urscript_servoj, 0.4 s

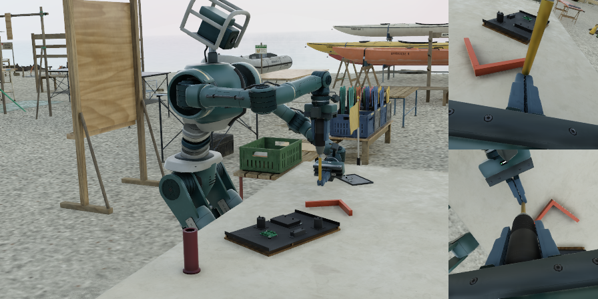R joints 89 13 -81 86 -91 98 -6, 463 -2 996, 0 1 -100, 98 -19 0, 36. L joints 46 33 -72 76 -42 48 -97, 463 10 822, -4 -95 -30, -100 4 -1, 2. Torso joints 390. Base. Camera 1062 -1982 1379, -44 88 -20, 90 44 -3
servoj([1.5530, 0.2334, -1.4215, 1.5095, -1.5951, 1.7068, -0.1116]) # right
rq_move(170) # right
servoj([0.7999, 0.5812, -1.2599, 1.3192, -0.7385, 0.8451, -1.6944]) # left
rq_move(251) # left
set_torso([0.390])
set_base([0.000, 0.000, 0.0000])

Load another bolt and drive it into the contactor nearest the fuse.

servoj([1.5549, 0.2273, -1.4256, 1.5024, -1.5923, 1.7075, -0.4170]) # right
rq_move(254) # right
servoj([0.7982, 0.5818, -1.2573, 1.3202, -0.7355, 0.8470, -1.6972]) # left
rq_move(255) # left
